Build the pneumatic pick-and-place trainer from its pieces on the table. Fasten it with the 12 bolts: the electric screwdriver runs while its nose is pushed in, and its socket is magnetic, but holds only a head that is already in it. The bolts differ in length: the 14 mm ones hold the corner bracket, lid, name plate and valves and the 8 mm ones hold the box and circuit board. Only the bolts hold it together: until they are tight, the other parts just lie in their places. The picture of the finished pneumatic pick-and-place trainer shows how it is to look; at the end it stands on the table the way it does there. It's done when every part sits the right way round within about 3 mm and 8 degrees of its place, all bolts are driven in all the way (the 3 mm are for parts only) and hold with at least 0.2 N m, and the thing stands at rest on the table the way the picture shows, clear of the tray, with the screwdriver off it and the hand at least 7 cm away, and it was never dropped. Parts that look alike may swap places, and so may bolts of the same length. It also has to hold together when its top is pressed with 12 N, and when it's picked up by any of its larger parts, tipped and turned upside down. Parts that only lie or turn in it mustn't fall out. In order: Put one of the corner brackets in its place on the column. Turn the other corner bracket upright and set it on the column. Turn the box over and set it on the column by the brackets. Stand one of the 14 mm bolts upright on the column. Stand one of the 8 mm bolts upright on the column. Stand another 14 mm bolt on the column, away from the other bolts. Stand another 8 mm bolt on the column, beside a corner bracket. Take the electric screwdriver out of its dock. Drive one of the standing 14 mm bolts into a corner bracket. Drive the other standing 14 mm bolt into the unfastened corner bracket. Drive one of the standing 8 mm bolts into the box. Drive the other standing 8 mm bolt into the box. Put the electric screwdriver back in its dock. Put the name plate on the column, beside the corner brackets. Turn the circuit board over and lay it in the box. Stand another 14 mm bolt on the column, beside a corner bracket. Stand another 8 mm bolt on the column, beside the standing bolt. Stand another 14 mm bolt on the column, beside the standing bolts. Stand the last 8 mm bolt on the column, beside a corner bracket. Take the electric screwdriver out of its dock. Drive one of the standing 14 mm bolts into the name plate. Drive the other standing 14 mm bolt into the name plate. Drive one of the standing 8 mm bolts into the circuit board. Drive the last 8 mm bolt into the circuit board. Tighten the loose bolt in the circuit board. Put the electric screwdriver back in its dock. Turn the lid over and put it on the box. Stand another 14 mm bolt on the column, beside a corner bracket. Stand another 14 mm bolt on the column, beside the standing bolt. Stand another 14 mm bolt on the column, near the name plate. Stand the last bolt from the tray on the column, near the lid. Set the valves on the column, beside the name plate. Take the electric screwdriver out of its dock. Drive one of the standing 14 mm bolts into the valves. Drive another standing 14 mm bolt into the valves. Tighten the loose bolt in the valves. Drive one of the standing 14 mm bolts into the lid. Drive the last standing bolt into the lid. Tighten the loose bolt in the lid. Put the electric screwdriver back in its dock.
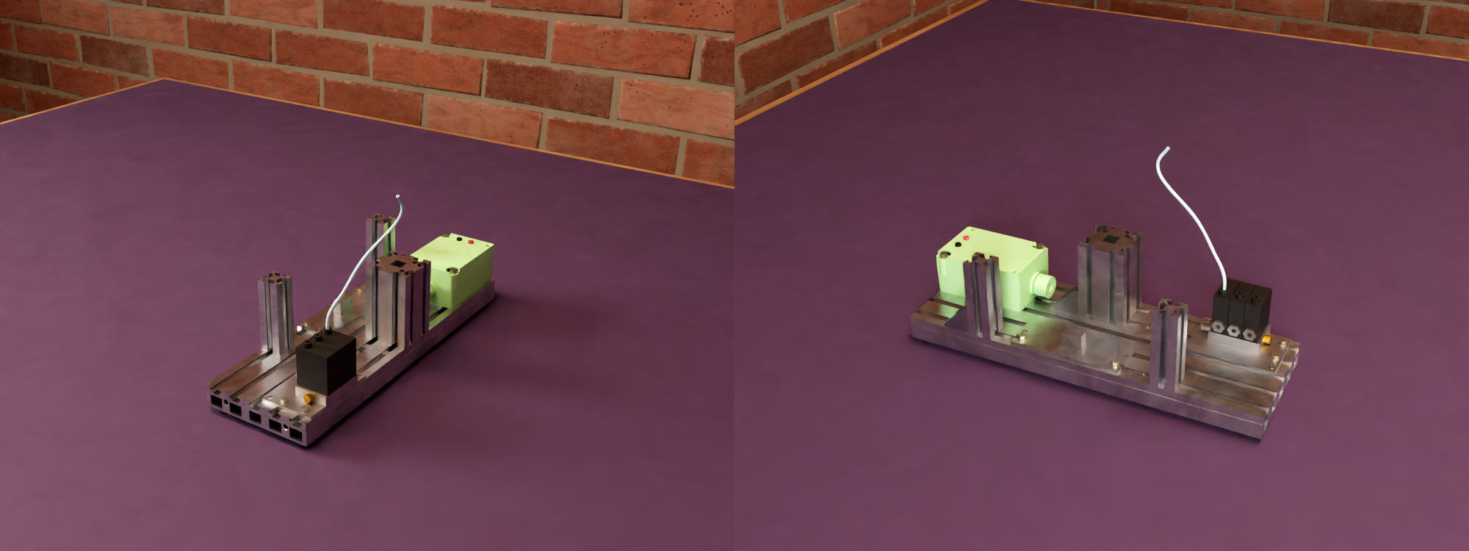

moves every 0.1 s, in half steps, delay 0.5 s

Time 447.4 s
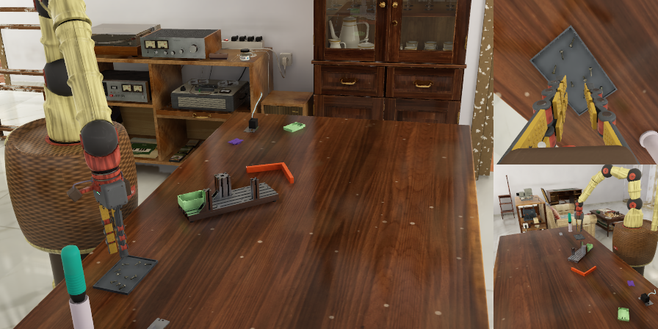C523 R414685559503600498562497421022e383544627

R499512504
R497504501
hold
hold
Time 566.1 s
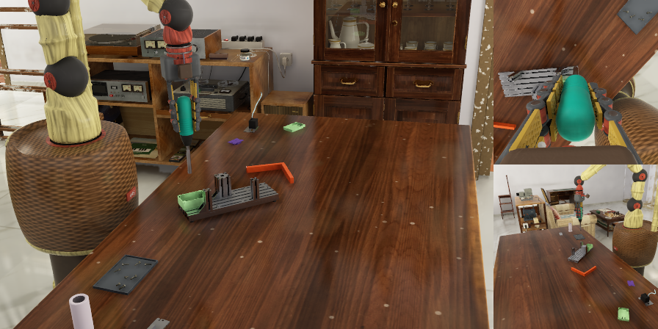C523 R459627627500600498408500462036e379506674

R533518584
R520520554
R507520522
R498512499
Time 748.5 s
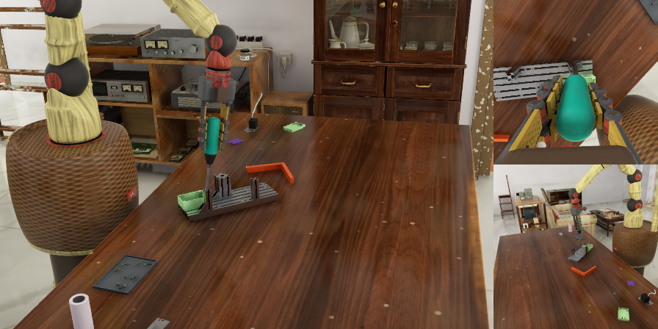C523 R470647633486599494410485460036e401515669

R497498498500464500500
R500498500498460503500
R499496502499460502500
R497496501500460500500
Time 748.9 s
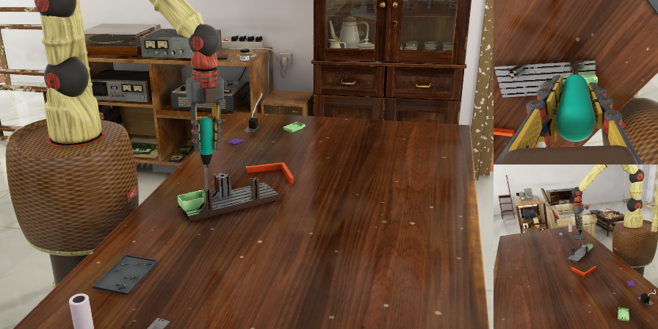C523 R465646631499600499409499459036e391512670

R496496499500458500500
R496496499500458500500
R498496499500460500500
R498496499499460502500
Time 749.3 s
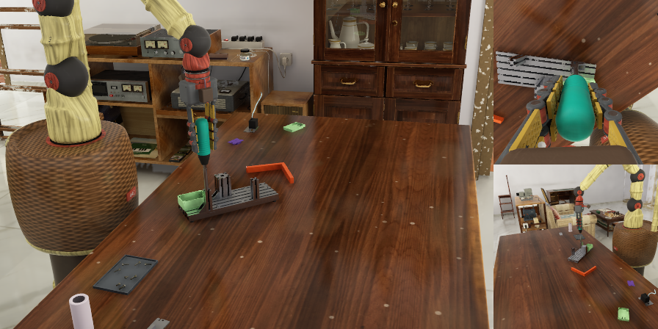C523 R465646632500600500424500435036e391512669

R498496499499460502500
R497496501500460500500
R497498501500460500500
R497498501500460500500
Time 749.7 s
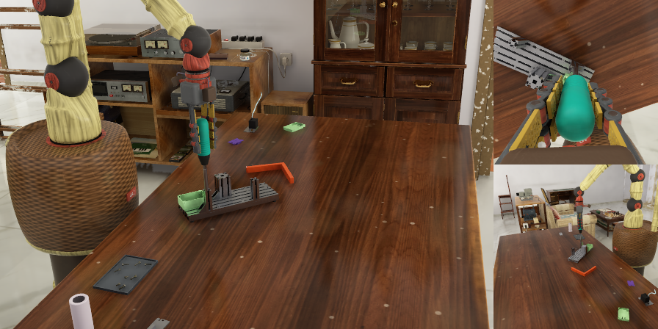C523 R465646632501600500447500415036e391512669

R498498499499460502500
R498498499499458502500
R497498501500458500500
R497496501500460500500
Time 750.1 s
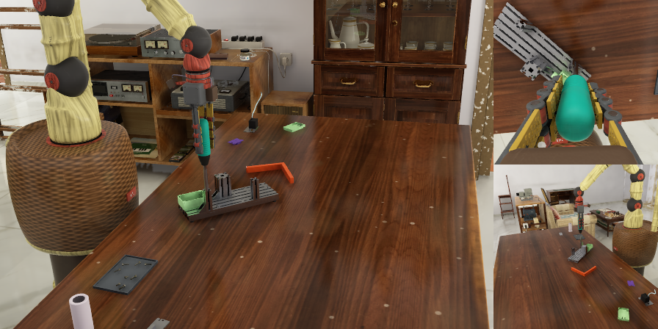C523 R464646632501600500473500404036e391512669

R497496501500460500500
R498498499500460500500
R498498499500468500500
R497496501
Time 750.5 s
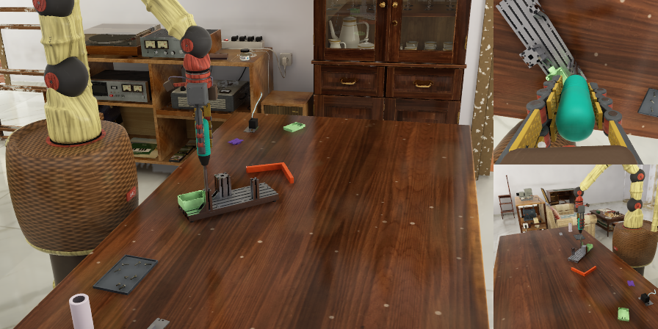C523 R464646632501600500503500400036e391512669

hold
hold
R497496501500500500500
hold
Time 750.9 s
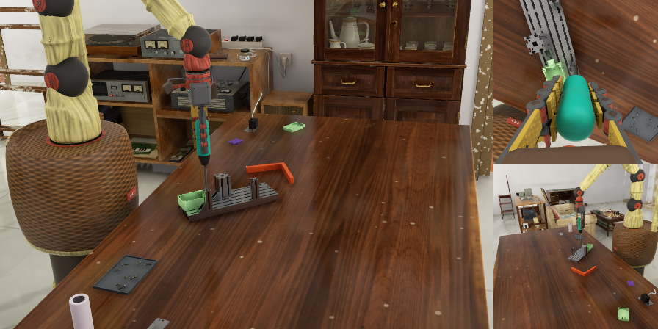C523 R464646632501600501527500404036e391512669

hold
hold
hold
hold
R498494499
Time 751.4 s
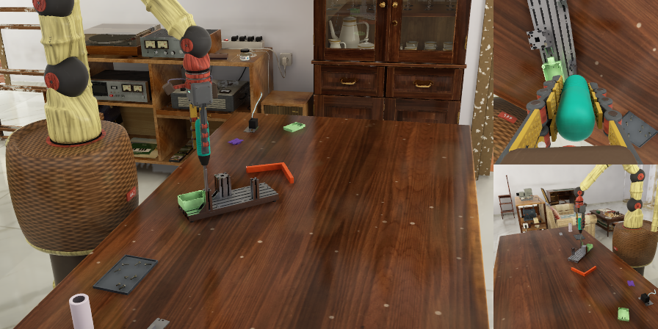C523 R464646632501600500531500405036e391512670

R500480500
R501464503
R494464508500502500500
R490478512500510500500
R486492517500530500500
R488498518500550500500
R488504518500562500500
R488506518500566500500
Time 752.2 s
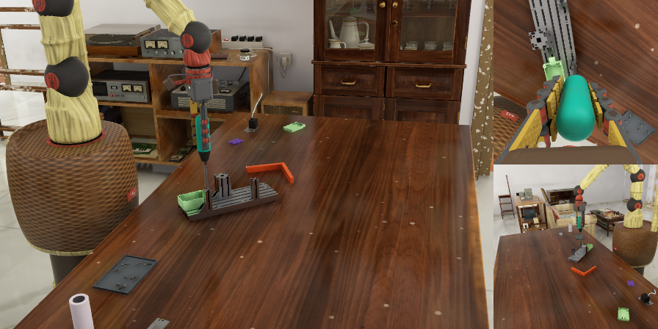C523 R464642633501600500530500405036e389511671

R490506519500568500500
R490506519500568500500
R491508521500570500500
R490512519501570498500
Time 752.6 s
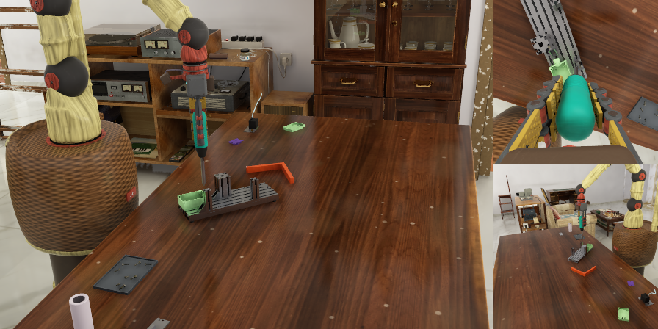C523 R462643637501600500494500400036e387510673

R491512518501568498500
R489512517502568501500
R489514517502566501500
R487516516500558500500
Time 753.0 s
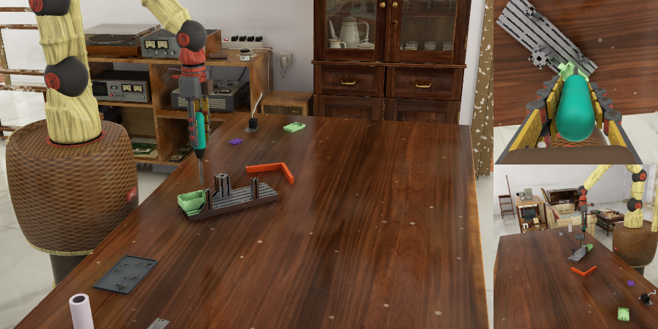C523 R461645640500600499453499412036e386510674

R488514514498538499500
R491514511
R494520506
R494528501
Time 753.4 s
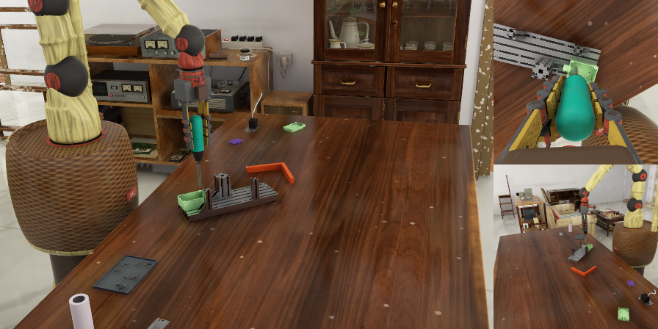C523 R459649644500600500414500449036e387510674

R498528499
R498522499
R498510499
hold
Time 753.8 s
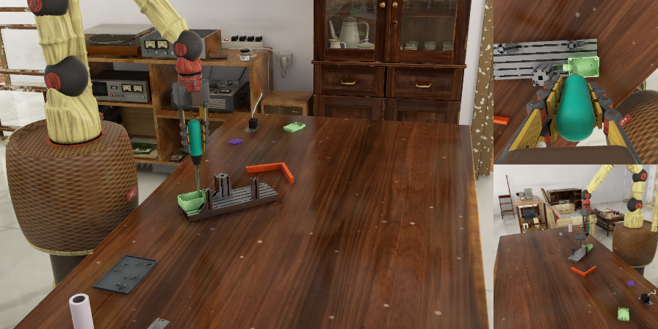C523 R458654645500600499409499459036e387511675

hold
hold
R497496501
hold
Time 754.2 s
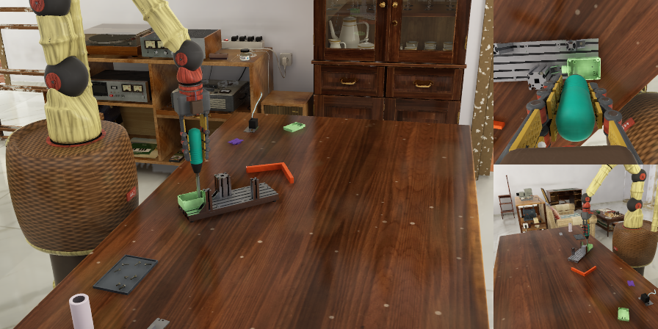C523 R458659645500600499409499459036e391513673

hold
hold
hold
hold
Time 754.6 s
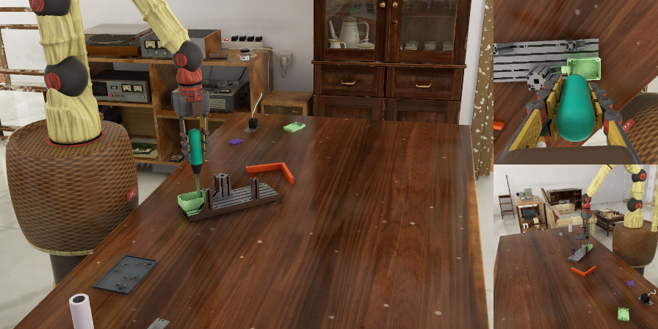C523 R458659645500600499409499459036e391513673

hold
hold
hold
hold
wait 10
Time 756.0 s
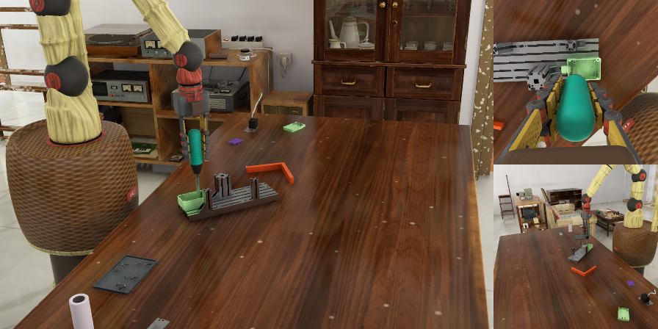C523 R458659645500600499409499459036e391513673

hold
hold
hold
hold
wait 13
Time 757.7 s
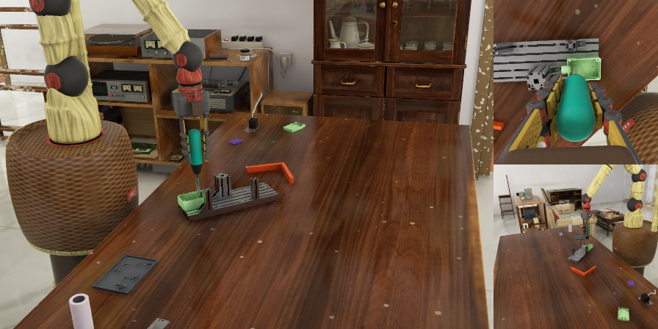C523 R458659645500600499409499459036e391513673

hold
hold
hold
hold
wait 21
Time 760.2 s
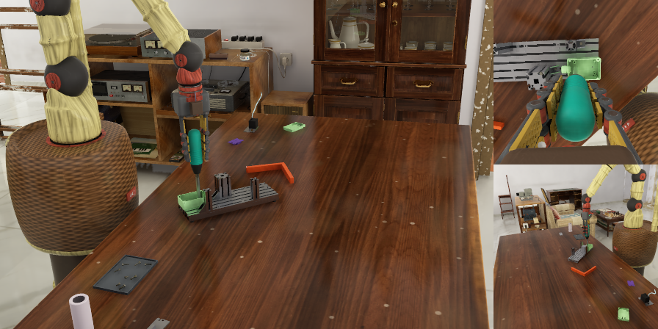C523 R458659645500600499409499459036e391513673

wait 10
R499494502
R501496503
R501496503
hold
hold
R497494501
hold
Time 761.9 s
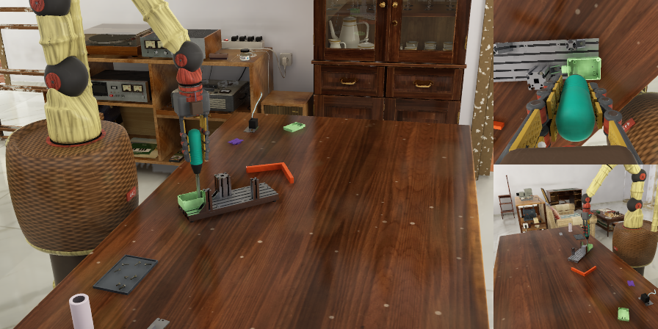C523 R458659646500600499409499459036e391513673

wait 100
R500498500
hold
R498500499
R498498499
R498498499
R498498499
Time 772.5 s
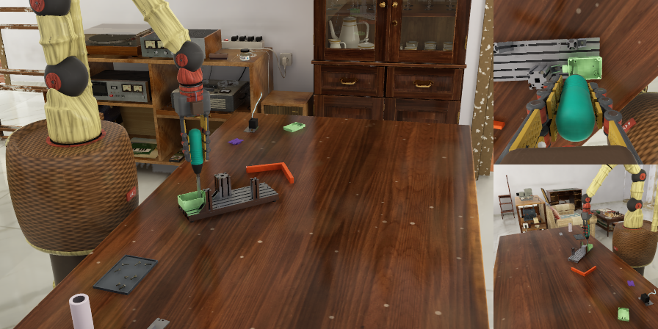C523 R458659646500600499409499459036e391513673

R498498499
R498496499
hold
hold
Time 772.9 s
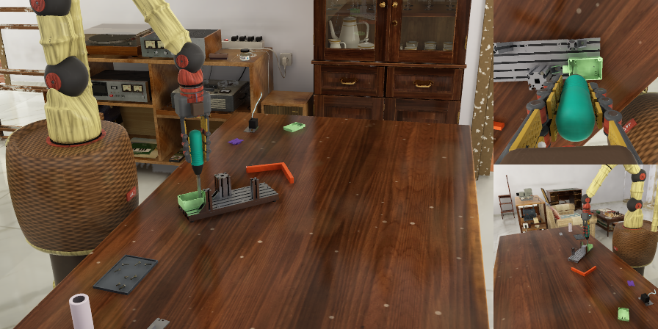C523 R458660646500600499409499459036e392514673

hold
hold
hold
hold
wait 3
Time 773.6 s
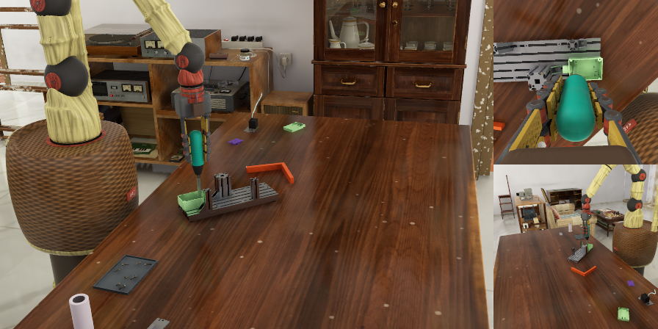C523 R458660646500600499409499459036e392514673

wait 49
R501496498
R500496500
hold
hold
R494494501
hold
R496496499
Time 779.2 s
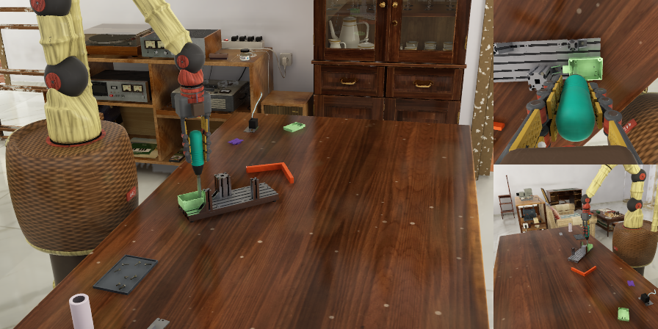C523 R459660646499600499409499459036e392514673

R497498498
R498498496
R499498497
hold
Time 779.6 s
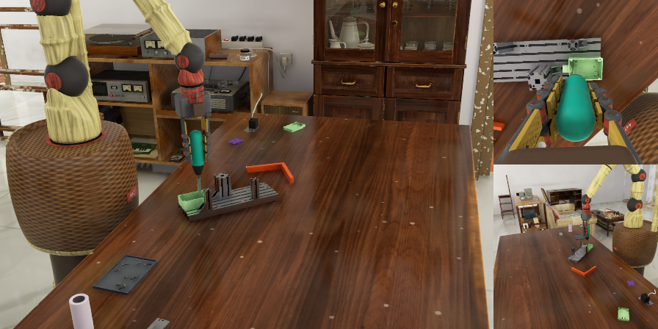C523 R458660646500600499409499459036e392513673

hold
hold
hold
hold
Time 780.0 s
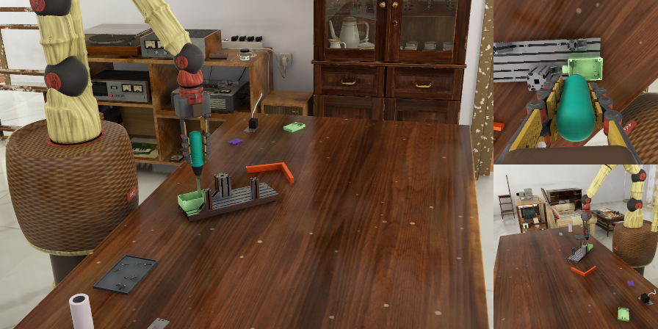C523 R458660646500600499409500459036e392514673

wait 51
R497496501
hold
R499498502
R500498500
R500500500
hold
R498494499
hold
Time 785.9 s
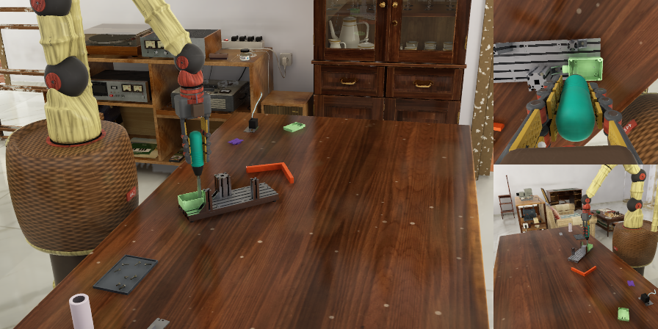C523 R458661646500600499409499459036e392514673

hold
R497496501
hold
hold
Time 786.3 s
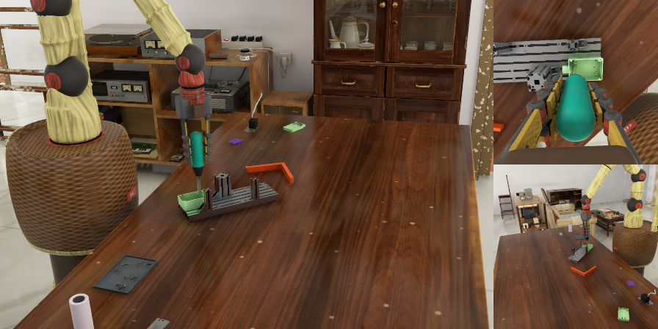C523 R459661646499600499409499459036e393514672

hold
hold
hold
hold
